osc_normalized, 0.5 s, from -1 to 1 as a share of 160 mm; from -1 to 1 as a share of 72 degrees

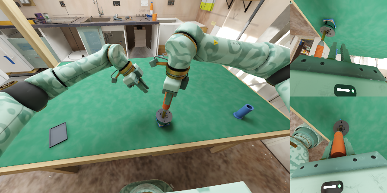R 432 -135 221, 0 0 -100, 87 -49 0, 33. L 534 -51 187, -16 -59 -79, 97 -26 0, 15. Base. Camera 181 -9 525, 67 -7 -74, -11 -99 0

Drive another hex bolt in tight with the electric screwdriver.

[0.001, -0.003, 0.000, 0.000, 0.000, 0.000, 1.00, 0.000, 0.000, 0.000, 0.000, 0.000, 0.000, 0.73, 0.000, 0.000, 0.000]
